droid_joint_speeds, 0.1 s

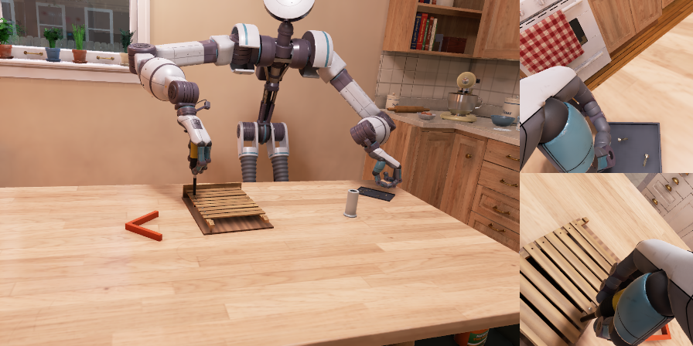R joints 86 73 -76 94 77 -50 3, 713 -500 145, -10 -10 -99, 94 33 -13, 20, tips 22 39 153, 33 78 154, 9 80 154. L joints 49 42 -45 109 10 -104 113, 670 300 31, 17 -6 -98, -33 -94 0, 0, tips 24 -50 133, 28 -65 135, 9 -55 88. Torso joints 490. Base. Camera 2050 -702 539, -91 30 -29, 29 96 8

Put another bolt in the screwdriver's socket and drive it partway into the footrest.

[0.00, -0.01, 0.00, -0.01, 0.00, 0.00, 0.00, 0.96, 0.000, 0.000, 0.000, 0.000, 0.000, 0.000, 0.000, 0.000, 0.000, 0.00, 0.00, 0.00, 0.00, 0.00, 0.00, 0.00, 1.00, 0.000, 0.000, 0.000, 0.000, 0.000, 0.000, 0.000, 0.000, 0.000, 0.000, 0.000, 0.000, 0.00]
